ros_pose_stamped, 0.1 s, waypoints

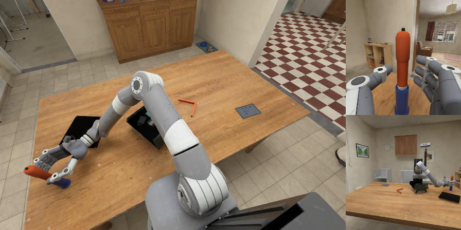R 397 529 146, -51 86 4, 86 51 -3, 58, tips 0 -41 176, 30 39 178, 0 40 178, -30 39 178. Base. Camera 9 125 775, 56 -26 -79, -42 -91 0
pose: {position: {x: 0.3973, y: 0.5294, z: 0.1463}, orientation: {x: -0.352, y: -0.597, z: -0.346, w: 0.632}}
gripper: {position: 0.0579}
thumb: {thumb_x: 0.0000, thumb_y: -0.0414, thumb_z: 0.1757}
index: {index_x: 0.0303, index_y: 0.0392, index_z: 0.1783}
middle: {middle_x: 0.0000, middle_y: 0.0398, middle_z: 0.1784}
ring: {ring_x: -0.0303, ring_y: 0.0395, ring_z: 0.1778}
base: {forward: 0.0000, left: 0.0000, turn_left: 0.000}

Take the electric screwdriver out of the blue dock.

pose: {position: {x: 0.3970, y: 0.5291, z: 0.1909}, orientation: {x: -0.354, y: -0.601, z: -0.343, w: 0.629}}
gripper: {position: 0.0584}
thumb: {thumb_x: 0.0000, thumb_y: -0.0424, thumb_z: 0.1757}
index: {index_x: 0.0303, index_y: 0.0394, index_z: 0.1782}
middle: {middle_x: 0.0000, middle_y: 0.0399, middle_z: 0.1783}
ring: {ring_x: -0.0303, ring_y: 0.0388, ring_z: 0.1777}
base: {forward: 0.0003, left: 0.0000, turn_left: 0.000}
